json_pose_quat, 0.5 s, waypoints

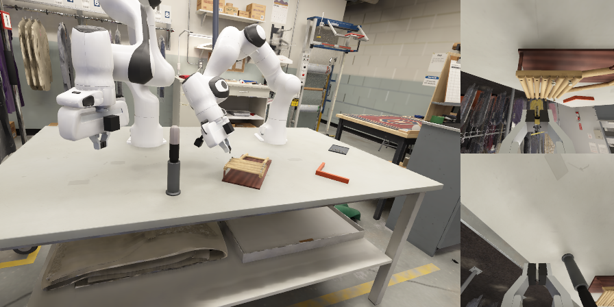R 576 -506 171, 0 1 -100, -80 60 1, 3. L 491 -105 119, 35 46 -82, -79 61 0, 6. Camera 1293 -425 406, -87 36 -33, 35 93 10
{"right": {"position": [0.576, -0.506, 0.171], "rotation": [0.000, 0.445, -0.896, -0.004], "gripper": 0.003}, "left": {"position": [0.491, -0.105, 0.119], "rotation": [0.272, -0.422, 0.854, 0.134], "gripper": 0.006}}

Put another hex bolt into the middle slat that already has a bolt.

{"right": {"rotation": [0.001, 0.446, -0.895, -0.002], "gripper": 0.006}, "left": {"position": [0.491, -0.106, 0.111], "rotation": [0.275, -0.421, 0.854, 0.136], "gripper": 0.004}}
